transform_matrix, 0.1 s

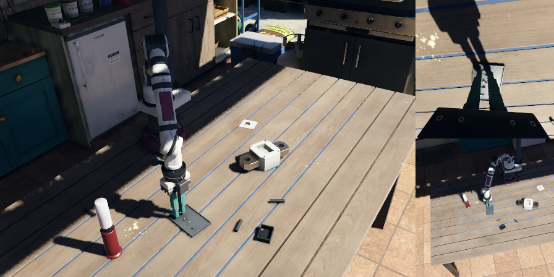R 325 -287 23, 0 0 -100, 19 98 0, 13. Camera 943 -900 860, -52 65 -56, 80 60 -4
matrix: -0.983 0.186 0.002 0.325 0.186 0.983 -0.004 -0.287 -0.003 -0.003 -1.000 0.023; gripper: 0.013

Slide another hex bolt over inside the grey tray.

matrix: -0.985 0.174 0.004 0.325 0.174 0.985 -0.002 -0.288 -0.004 -0.001 -1.000 0.016; gripper: 0.010
